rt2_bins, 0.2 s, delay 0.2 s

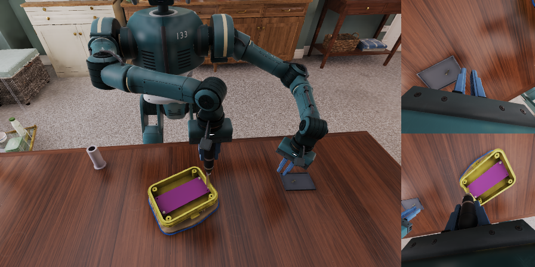R 490 120 991, -1 0 -100, 0 -100 0, 30. L 444 401 829, 0 -18 -98, -66 -74 14, 12. Base. Camera 897 65 1462, -73 6 -68, 8 100 0

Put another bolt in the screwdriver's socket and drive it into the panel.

0 128 128 128 128 128 128 255 132 139 121 140 127 104 228 128 128 128
